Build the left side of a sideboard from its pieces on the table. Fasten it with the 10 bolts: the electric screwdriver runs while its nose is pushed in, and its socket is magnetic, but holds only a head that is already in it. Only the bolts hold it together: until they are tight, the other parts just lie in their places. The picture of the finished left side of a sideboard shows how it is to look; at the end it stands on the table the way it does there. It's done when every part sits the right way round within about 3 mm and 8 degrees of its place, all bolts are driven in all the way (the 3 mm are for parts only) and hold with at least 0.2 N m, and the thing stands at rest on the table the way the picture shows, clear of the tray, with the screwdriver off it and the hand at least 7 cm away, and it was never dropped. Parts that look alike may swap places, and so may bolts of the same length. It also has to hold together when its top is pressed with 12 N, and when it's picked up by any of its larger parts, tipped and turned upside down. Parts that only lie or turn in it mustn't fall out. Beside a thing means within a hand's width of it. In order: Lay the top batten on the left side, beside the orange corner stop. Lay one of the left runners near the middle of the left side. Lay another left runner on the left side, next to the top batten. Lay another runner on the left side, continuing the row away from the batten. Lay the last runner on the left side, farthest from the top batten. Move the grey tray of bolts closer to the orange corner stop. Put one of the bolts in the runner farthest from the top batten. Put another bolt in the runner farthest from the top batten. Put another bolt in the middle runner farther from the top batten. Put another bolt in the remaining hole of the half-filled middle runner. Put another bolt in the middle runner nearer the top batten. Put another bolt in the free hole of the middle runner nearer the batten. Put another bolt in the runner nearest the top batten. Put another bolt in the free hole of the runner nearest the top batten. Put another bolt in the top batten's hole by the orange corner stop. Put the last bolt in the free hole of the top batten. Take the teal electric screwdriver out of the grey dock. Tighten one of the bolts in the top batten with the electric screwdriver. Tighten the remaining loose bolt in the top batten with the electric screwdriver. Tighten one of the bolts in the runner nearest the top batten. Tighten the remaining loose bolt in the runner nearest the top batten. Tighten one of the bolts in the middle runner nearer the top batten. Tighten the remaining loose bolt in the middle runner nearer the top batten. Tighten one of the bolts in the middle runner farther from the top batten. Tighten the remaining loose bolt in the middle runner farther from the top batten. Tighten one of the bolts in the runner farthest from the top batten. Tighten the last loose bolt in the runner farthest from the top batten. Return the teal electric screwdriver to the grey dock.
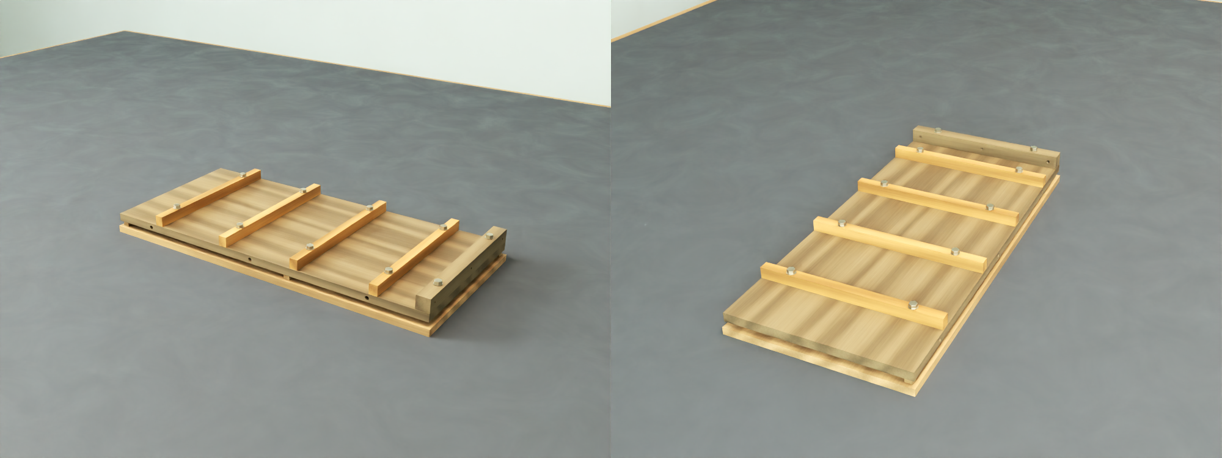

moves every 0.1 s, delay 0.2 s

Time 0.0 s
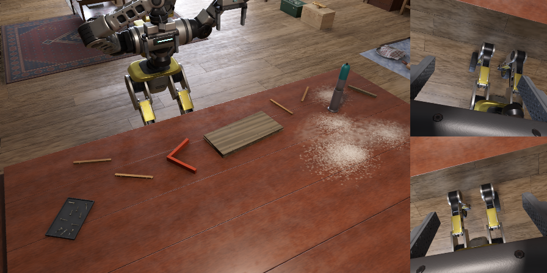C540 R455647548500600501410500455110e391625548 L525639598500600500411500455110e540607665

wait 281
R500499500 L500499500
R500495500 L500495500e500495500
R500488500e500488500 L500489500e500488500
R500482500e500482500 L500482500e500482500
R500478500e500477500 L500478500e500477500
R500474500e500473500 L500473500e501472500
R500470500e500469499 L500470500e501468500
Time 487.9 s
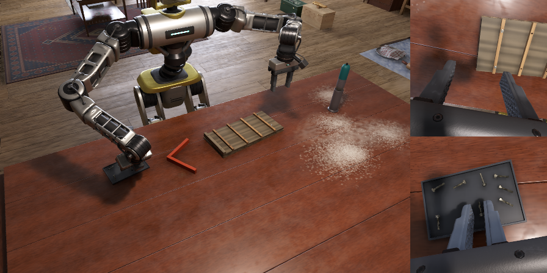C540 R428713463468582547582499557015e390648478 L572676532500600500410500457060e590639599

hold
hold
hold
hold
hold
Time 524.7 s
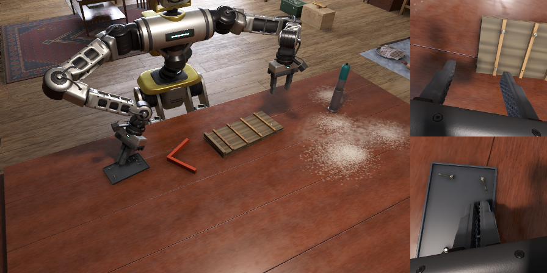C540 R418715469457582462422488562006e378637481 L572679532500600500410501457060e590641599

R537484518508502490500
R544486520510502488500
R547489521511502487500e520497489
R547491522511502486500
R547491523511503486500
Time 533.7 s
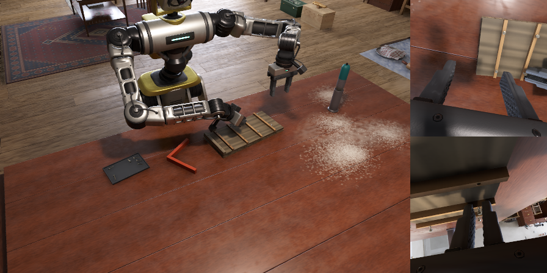C540 R538713527555566551434497575011e437673485 L572682532500600500410500457060e590645599

hold
hold
hold
hold
hold
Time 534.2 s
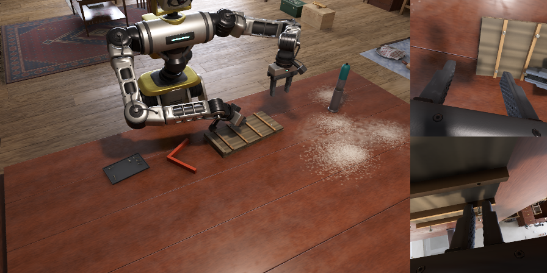C540 R538713527555566551434497575011e437673485 L572682532500600500410500457060e590645599

hold
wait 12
R500499500 L500498500
R500493500 L500493500e500493500
R500485500e500485500 L500485500e500485500
R500481500e500481500 L500481500e500480500
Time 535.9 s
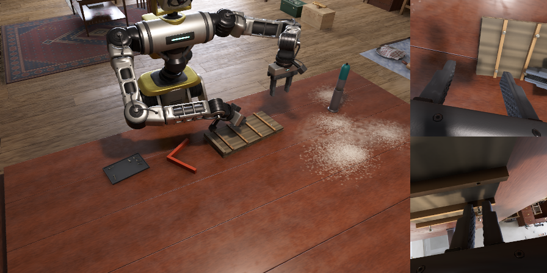C540 R538711527555566551434497575011e437672485 L572680532500600500410500457060e590644599

R500483500e500483500 L500483500e500482500
R500489500 L500490500
hold
hold
hold
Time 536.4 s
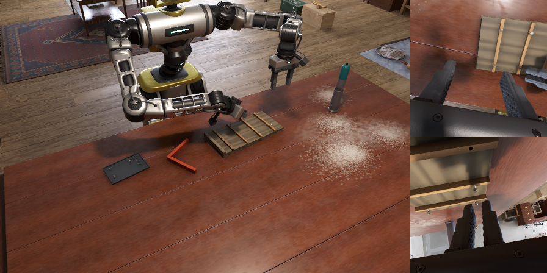C540 R537704527555566551434497575011e437665485 L572674532500600500410501457060e590637599

R500500500
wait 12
R498499499498498499500
R495499498497496498500
R489497495493490495500
R482495491489483492500
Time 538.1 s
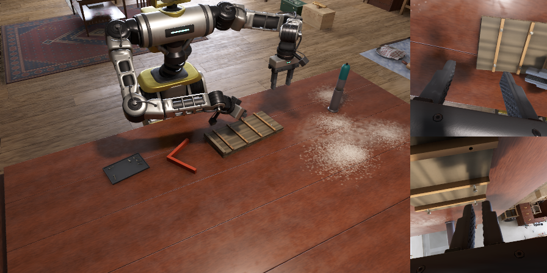C540 R537704527555567551433499574011e436665484 L572674532500600500410500457060e590637599

R474494488485476490500
R468494486482471488504
R466494484481468486500
R466495483482467486500e478486491
R465496484483466486500
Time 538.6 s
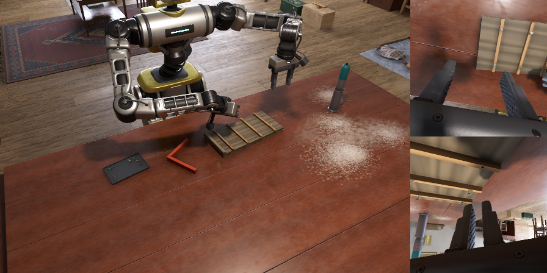C540 R524701521546571553412529538015e426661479 L572674532500600500410500457060e590637599

R465496484484465485500 L500500500
R466497484485465485500
R467497484486465485500
R467498484487464485500
R466499484488464485500
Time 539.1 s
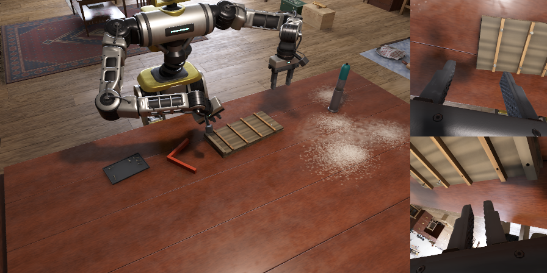C540 R507699513534576555419553476015e417656477 L572674532500600500410500457060e590636599

R466500485489463484500
R465500484491463485500
R465500484492463485500e482491499
R465500484493463484500
R465501484494462484500
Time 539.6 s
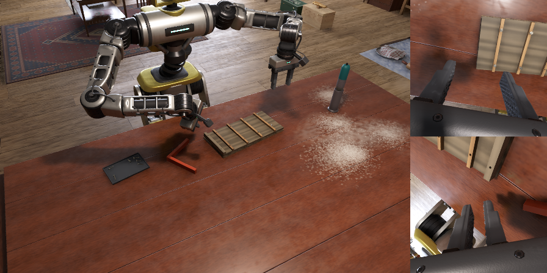C540 R489699505519581556471559425015e406653476 L572673532500600500410500457060e590636599

R465502484495462485500
R465503483497462485500
R465503483498462485500
R465503483499462485500
R466504483500462485500
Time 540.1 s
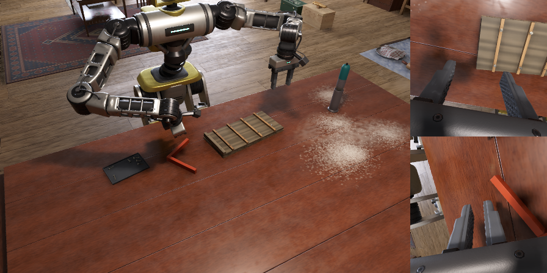C540 R470699496504583556544549424015e396650477 L572673532500600500410500457060e590636599

R467505483501462485500e488494502
R466506484502462485500
R465506484504462486500
R466508484505462486500
R466509484506462486500
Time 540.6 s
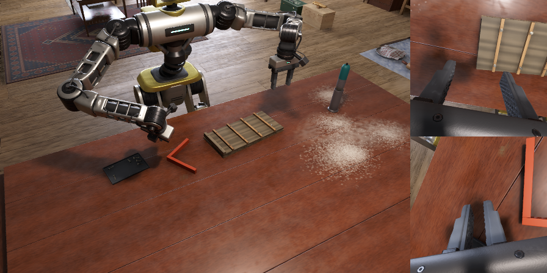C540 R451702487489584554593528475015e389648479 L572674532500600500410500457060e590637599

R466509484507462486500
R467510483508464487500
R469512484508467488500
R475513487507473490500
R483513491505481493500
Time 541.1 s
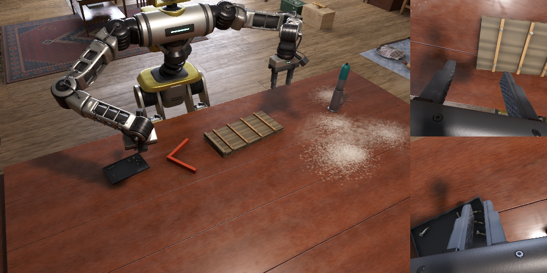C540 R433707478474582551590501543015e383647481 L572673532500600500410500457060e590637599

R491511494503489496500
R496508497
R499505500e501498498
hold
hold
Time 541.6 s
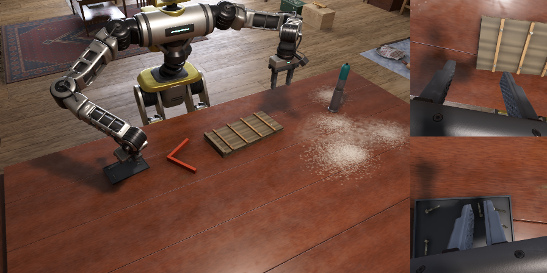C540 R424713473468581549572487568015e382648482 L572673532500600500410500457060e590637599

hold
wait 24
R500501500
R501505500
R501512501e505498497
R500514501
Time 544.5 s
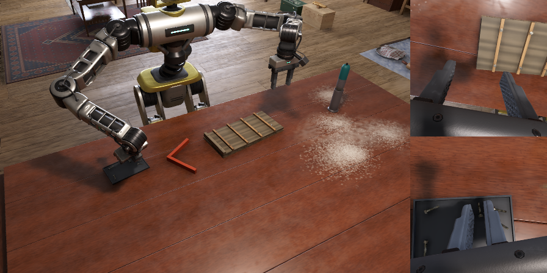C540 R424713473469581549572487568015e383647482 L572673532500600500410500457060e590637599

R500509500e504496497
hold
R500502500
hold
hold
